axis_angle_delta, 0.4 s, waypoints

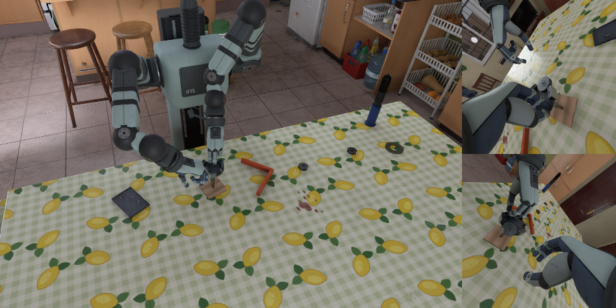R 549 -141 155, -1 0 -100, 3 100 0, 30, tips 12 18 105, 20 61 106, 5 61 105, -8 34 56. L 426 -45 113, 0 -1 -100, -96 29 0, 1, tips 14 -34 103, 20 -48 105, 6 -48 105, -8 -36 47. Base. Camera 1208 -268 882, -69 26 -68, 34 94 1

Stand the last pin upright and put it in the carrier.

right position: 0.0 0.0 0.0; rotation: 0.89 -0.45 -0.04 0.4; gripper: 3.0; thumb: 0.0 0.0 0.0; middle: 0.0 0.0 0.0; ring: 0.0 0.0 0.0
left position: -0.2 -0.1 -0.1; rotation: 0.81 -0.37 0.46 0.1; gripper: 0.0; thumb: 0.0 -0.6 -0.2; index: -0.1 0.3 -0.1; middle: 0.0 0.1 -0.1; ring: 0.0 0.0 0.0
base: 0.0 -0.1 0.0
